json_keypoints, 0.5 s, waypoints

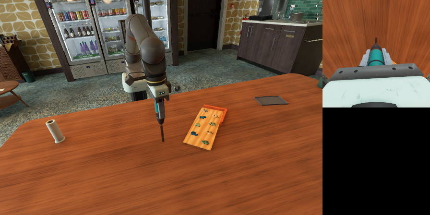R 724 42 194, 0 3 -100, -100 -7 0, 33. Base. Camera 1216 -42 522, -84 15 -53, 22 97 -8
{"arm": {"points": [724.5, 38.3, 314.1, 750.5, 43.4, 194.1, 698.0, 39.8, 194.1]}, "base": [0.0, 0.0, 0.000]}

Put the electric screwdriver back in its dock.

{"arm": {"points": [724.0, 39.1, 315.4, 745.3, 43.8, 195.5, 702.6, 40.9, 195.4]}, "base": [0.0, -53.2, -0.002]}
